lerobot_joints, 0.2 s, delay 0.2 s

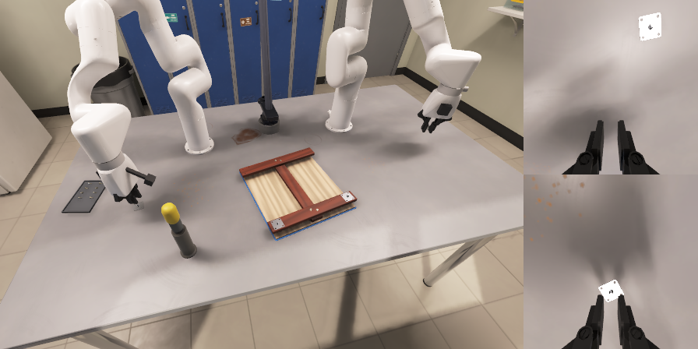R joints 48 -18 -89 149 -31 36 -85, 348 -548 59, -1 1 -100, 95 -32 -1, 18. L joints -24 -9 -31 151 -7 37 104, 269 613 88, 0 0 -100, 47 88 0, 18. Camera 940 -231 658, -69 14 -71, 22 98 -2
{"right_j1.pos": 48.3, "right_j2.pos": -18.1, "right_j3.pos": -89.0, "right_j4.pos": 149.1, "right_j5.pos": -31.5, "right_j6.pos": 36.1, "right_j7.pos": -85.3, "right_grip.pos": 20, "left_j1.pos": -23.6, "left_j2.pos": -9.1, "left_j3.pos": -30.7, "left_j4.pos": 151.4, "left_j5.pos": -7.1, "left_j6.pos": 36.9, "left_j7.pos": 103.7, "left_grip.pos": 20}

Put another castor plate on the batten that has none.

{"right_j1.pos": 58.7, "right_j2.pos": -17.0, "right_j3.pos": -100.3, "right_j4.pos": 149.3, "right_j5.pos": -33.3, "right_j6.pos": 32.2, "right_j7.pos": -85.3, "right_grip.pos": 20, "left_j1.pos": -29.2, "left_j2.pos": 2.0, "left_j3.pos": -36.2, "left_j4.pos": 141.3, "left_j5.pos": 2.6, "left_j6.pos": 37.2, "left_j7.pos": 111.5, "left_grip.pos": 20}
